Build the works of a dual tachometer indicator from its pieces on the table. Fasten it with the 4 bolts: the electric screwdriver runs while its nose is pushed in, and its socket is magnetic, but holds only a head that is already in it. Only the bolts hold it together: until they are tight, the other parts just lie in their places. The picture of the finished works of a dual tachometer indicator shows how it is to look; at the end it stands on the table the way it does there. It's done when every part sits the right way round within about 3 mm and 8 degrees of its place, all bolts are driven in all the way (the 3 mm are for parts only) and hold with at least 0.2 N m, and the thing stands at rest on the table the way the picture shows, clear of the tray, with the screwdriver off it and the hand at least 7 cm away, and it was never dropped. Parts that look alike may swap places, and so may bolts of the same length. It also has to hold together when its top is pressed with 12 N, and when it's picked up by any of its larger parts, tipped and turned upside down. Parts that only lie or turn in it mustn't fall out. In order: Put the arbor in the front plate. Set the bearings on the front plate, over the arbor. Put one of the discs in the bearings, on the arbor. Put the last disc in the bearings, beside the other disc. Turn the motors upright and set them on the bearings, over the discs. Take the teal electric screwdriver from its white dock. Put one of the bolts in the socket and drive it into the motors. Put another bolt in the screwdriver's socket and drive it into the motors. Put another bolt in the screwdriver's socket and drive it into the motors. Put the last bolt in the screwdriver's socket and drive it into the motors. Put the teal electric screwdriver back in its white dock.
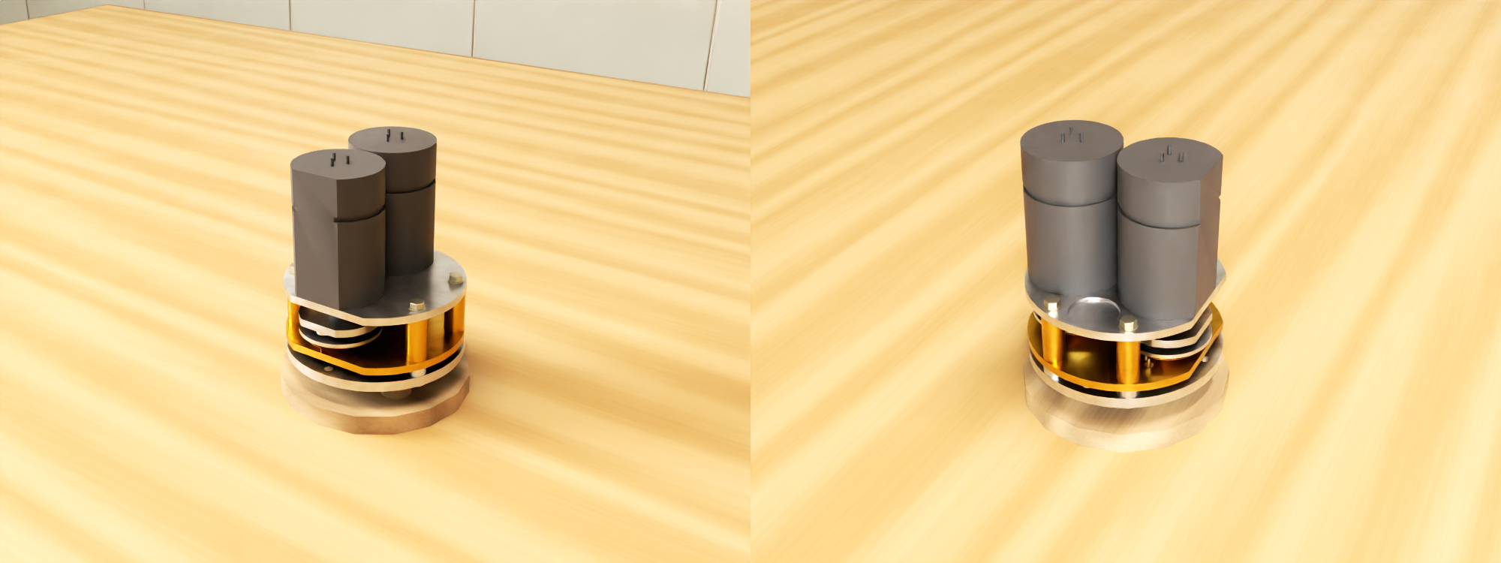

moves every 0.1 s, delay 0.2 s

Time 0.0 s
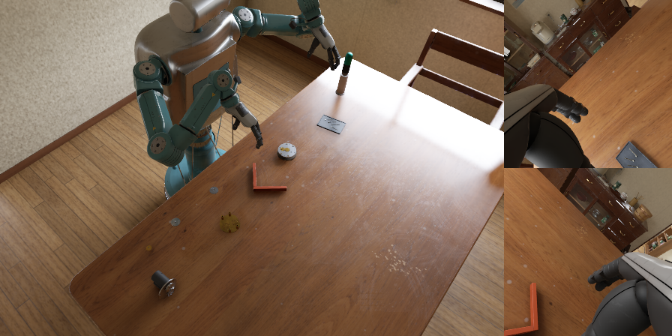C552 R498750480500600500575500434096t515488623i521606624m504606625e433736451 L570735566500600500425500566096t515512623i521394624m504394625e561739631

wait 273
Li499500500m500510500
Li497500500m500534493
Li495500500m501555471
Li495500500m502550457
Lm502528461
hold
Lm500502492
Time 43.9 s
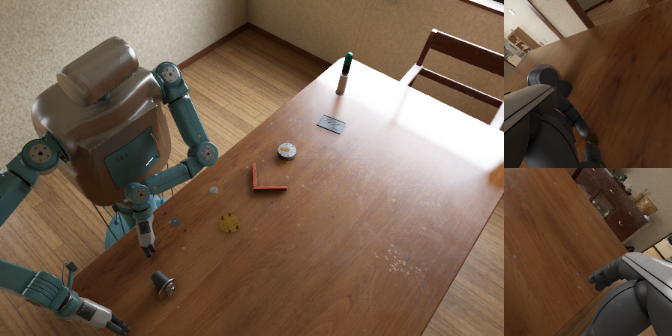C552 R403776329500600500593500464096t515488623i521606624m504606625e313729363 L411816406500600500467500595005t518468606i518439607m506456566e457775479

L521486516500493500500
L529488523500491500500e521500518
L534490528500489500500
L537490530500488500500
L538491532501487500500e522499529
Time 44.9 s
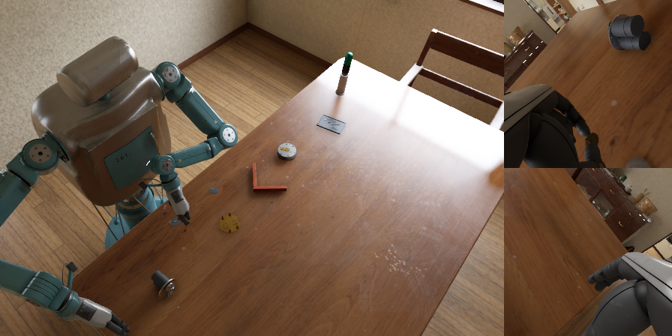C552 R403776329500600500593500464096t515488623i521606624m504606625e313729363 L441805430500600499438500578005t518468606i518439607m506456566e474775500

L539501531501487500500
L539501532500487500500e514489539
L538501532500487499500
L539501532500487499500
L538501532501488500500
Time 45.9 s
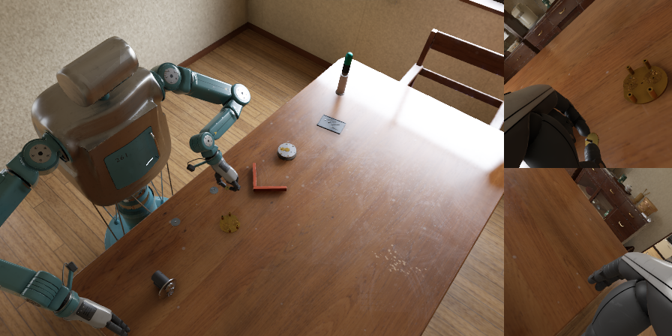C552 R403776329500600500593500464096t515488623i521606624m504606625e313729363 L483805466500600500409500541005t518467606i518439607m506456566e486760545

L538501531500487500500t500498499
L538501532500487500500t501498499
L538501532501487500500
L538500532500487499500
L539501532500488499500
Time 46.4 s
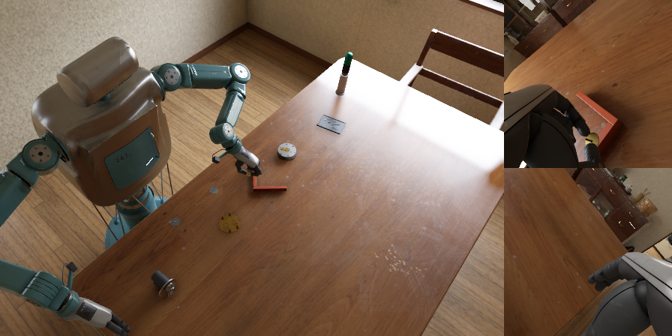C552 R403776329500600500593500464096t515488623i521606624m504606625e313729363 L503806482500600501402500518005t518467606i518439607m506456566e486747559

L539502533500488500500i500503499
L539502533500487500500
L539503532500487500500
L540504532500487499500
L540506533500488499500t500497499
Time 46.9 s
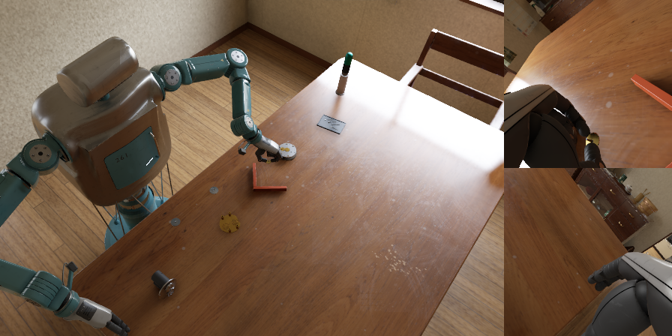C552 R403776329500600500593500464096t515488623i521606624m504606625e313729363 L523806499500600500400500496005t518467606i518439607m506456566e483738567

L537505532500488500500
L532504528500490500500
L524502520500492500500
L516501513501494499500
L509500506
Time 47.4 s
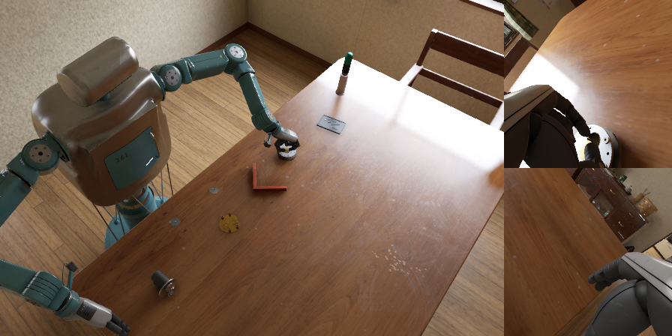C552 R403776329500600500593500464096t515488623i521606624m504606625e313729363 L541809514500600500403500476004t518467606i518439607m506456566e483736569

hold
L500500500500500500500
hold
hold
hold
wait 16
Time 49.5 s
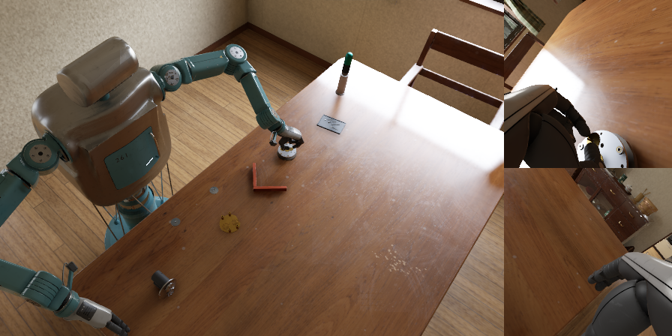C552 R403776329500600500593500464096t515488623i521606624m504606625e313729363 L543809516500600501404501474004t518467606i518439607m506456566e483736568

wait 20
L501502501499500500500
L502505501497500500500
L502507501496500500500
L501507501497500500500
L500505501498500500500i500501500
L500503500
L500498500501500500500i500501500
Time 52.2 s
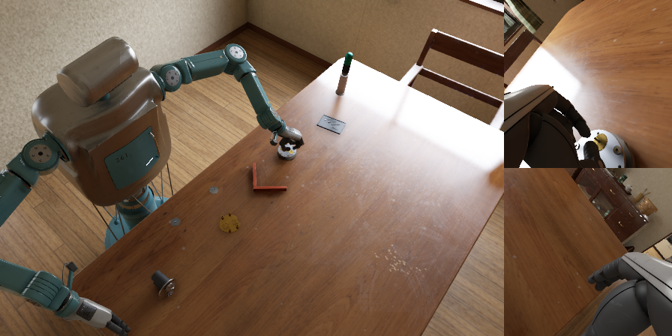C552 R403776329500600500593500464096t515488623i521606624m504606625e313729363 L544812516500600497404499474001t518465605i518441606m506456566e483736569

Lt500499500i500501500
hold
Lt500499500i500501500
Lt500499500i500501500
Lt500499500
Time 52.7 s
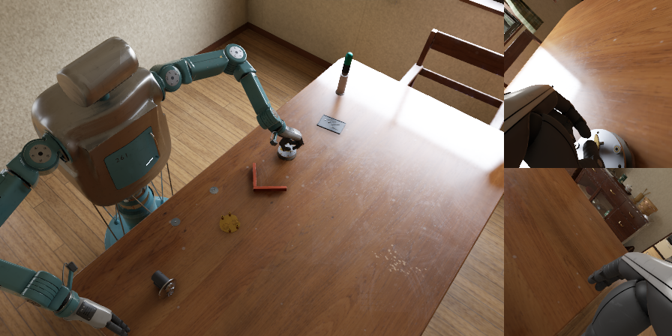C552 R403776329500600500593500464096t515488623i521606624m504606625e313729363 L544811516500600497403500474000t518463605i519443607m506456566e483736569

Lt500500501
Lt499507503i499494501m500500502
Lt499512502i498487501m500500505
Lt499513500i498485501m500500504
Lt499510500m500500506
Lt499507501
Lt500504500
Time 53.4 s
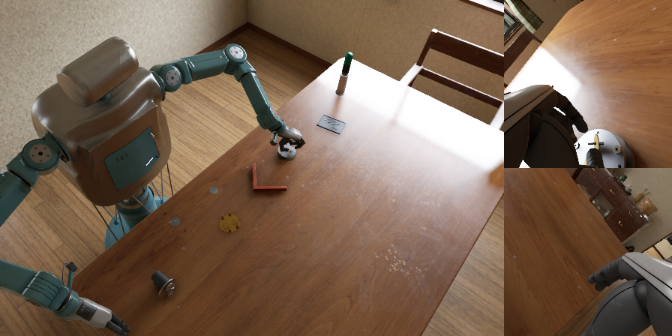C552 R403776329500600500593500464096t515488623i521606624m504606625e313729363 L544811516500600497403500474019t517476607i517428608m506456571e483736569

Lt500502499
L500499500
L500497500
L500495501
L500492502
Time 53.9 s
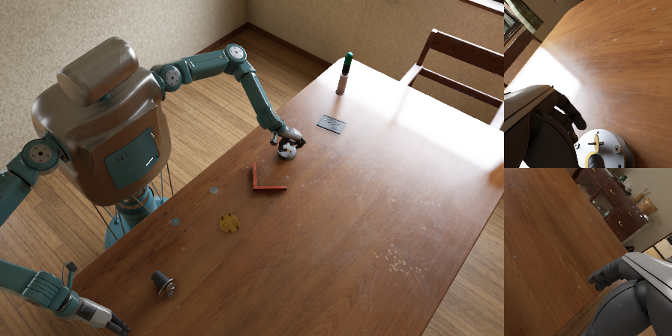C552 R403776329500600500593500464096t515488623i521606624m504606625e313729363 L544811516500600497403499474023t517480606i516427608m506456574e483736569

L500490503
L499489503
L498491503
L499493504
L500496503
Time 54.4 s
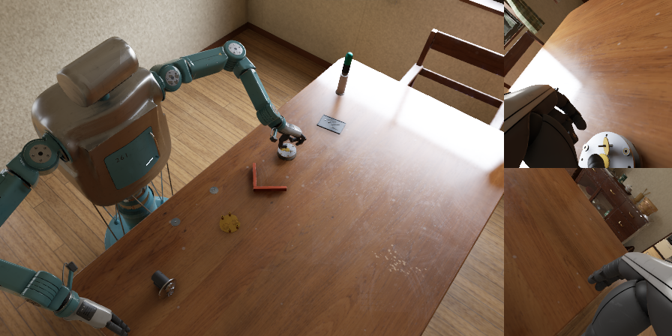C552 R403776329500600500593500464096t515488623i521606624m504606625e313729363 L543806517500600497403500474023t517480606i516427608m506456574e482732571

hold
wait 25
L500501500t501495500i501505500
L500502500t501489500i502511500
L500504499t500495500i500502499
L500507497t500493498i501506497m500500498
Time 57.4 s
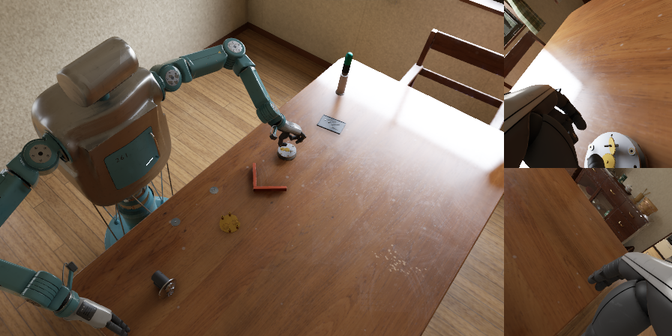C552 R403776329500600500593500464096t515488623i521606624m504606625e313729363 L543805518500600497403500474020t517478606i517429608m506456574e482732571

L500510497t501488495i502511494m500500497
L500511498t502483492i503517491m500500497
L500510499t502485494i503514494m500500497
L500508499t501490497i501509498m500500497
L500506499t500495500i500505501m500500497
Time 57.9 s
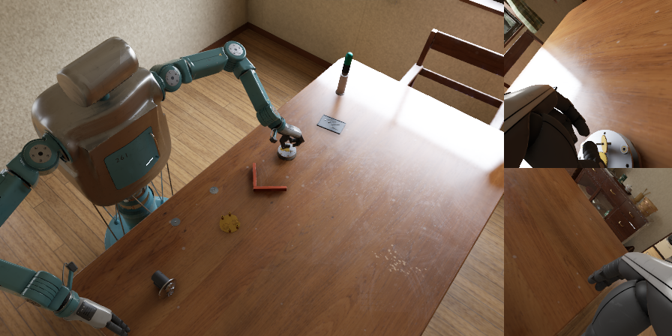C552 R403776329500600500593500464096t515488623i521606624m504606625e313729363 L543810517500600497404499474000t518460601i520446601m506456571e482735570

L501504500t499509505i498492506m500500505
Lm500500502
L500501500m500500502
Lt499507503i499497501m500500502
Lt500506503m500500502
